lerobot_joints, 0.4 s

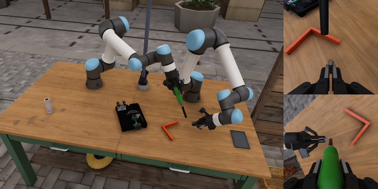R joints 52 26 77 131 84 -102, 414 282 288, 21 43 -88, -37 -80 -47, 33. L joints -34 17 112 84 68 22, 472 427 97, -33 -68 -66, -91 42 2, 4. Camera 1505 226 1048, -79 -12 -60, -18 98 3
{"right_j1.pos": 51.6, "right_j2.pos": 26.4, "right_j3.pos": 77.0, "right_j4.pos": 131.1, "right_j5.pos": 84.0, "right_j6.pos": -101.8, "right_grip.pos": 39, "left_j1.pos": -34.1, "left_j2.pos": 16.9, "left_j3.pos": 111.8, "left_j4.pos": 84.2, "left_j5.pos": 68.0, "left_j6.pos": 22.4, "left_grip.pos": 4}

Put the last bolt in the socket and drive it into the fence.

{"right_j1.pos": 51.9, "right_j2.pos": 28.1, "right_j3.pos": 77.7, "right_j4.pos": 135.3, "right_j5.pos": 83.7, "right_j6.pos": -101.3, "right_grip.pos": 28, "left_j1.pos": -33.3, "left_j2.pos": 17.3, "left_j3.pos": 112.0, "left_j4.pos": 82.4, "left_j5.pos": 66.2, "left_j6.pos": 21.0, "left_grip.pos": 0}
